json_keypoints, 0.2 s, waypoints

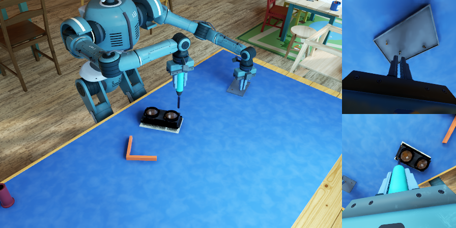R 465 9 228, 1 0 -100, -37 -93 0, 34. L 552 436 34, 0 0 -100, 44 90 0, 8. Base. Camera 1230 -883 1056, -51 56 -65, 73 68 2
{"right": {"points": [464.4, 9.8, 347.6, 475.4, 34.2, 227.6, 455.6, -15.6, 227.6]}, "left": {"points": [551.5, 436.0, 153.5, 558.1, 448.6, 33.6, 545.7, 423.5, 33.5]}, "base": [0.0, 0.0, 0.000]}

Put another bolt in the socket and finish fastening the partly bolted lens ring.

{"right": {"points": [464.2, 9.8, 348.7, 469.0, 18.6, 228.7, 461.6, 0.0, 228.7]}, "left": {"points": [550.6, 435.6, 150.5, 557.6, 448.6, 30.6, 544.4, 422.8, 30.5]}, "base": [0.0, -0.2, 0.000]}
